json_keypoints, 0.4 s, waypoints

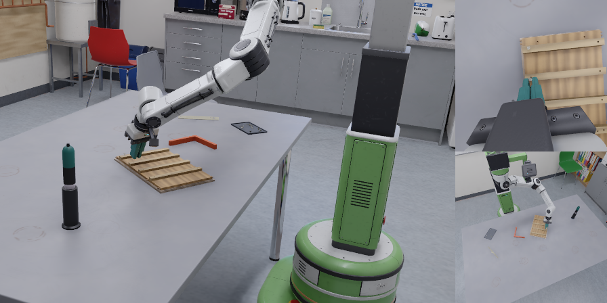R 635 345 61, 36 -24 -90, -48 -87 4, 6. Base. Camera -172 1807 682, 30 -89 -34, -94 -34 7
{"arm": {"points": [592.0, 373.5, 169.6, 641.3, 356.3, 60.8, 628.7, 333.5, 61.8]}, "base": [0.0, 0.0, 0.000]}

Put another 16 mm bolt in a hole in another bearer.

{"arm": {"points": [593.1, 373.2, 157.6, 641.9, 355.5, 48.7, 630.3, 334.5, 49.6]}, "base": [0.0, -0.6, 0.000]}
